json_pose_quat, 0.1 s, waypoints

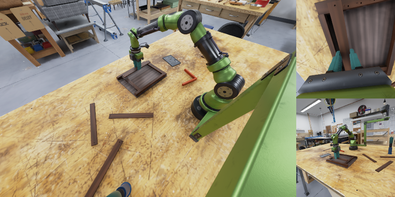R 538 76 62, -1 -1 -100, -100 0 1, 28. Camera 32 450 536, 41 -40 -82, -69 -72 0
{"arm": {"position": [0.538, 0.076, 0.062], "rotation": [0.005, 0.706, -0.708, 0.000], "gripper": 0.028}}

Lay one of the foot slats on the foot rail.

{"arm": {"position": [0.540, 0.077, 0.053], "rotation": [0.004, 0.706, -0.708, 0.001], "gripper": 0.024}}
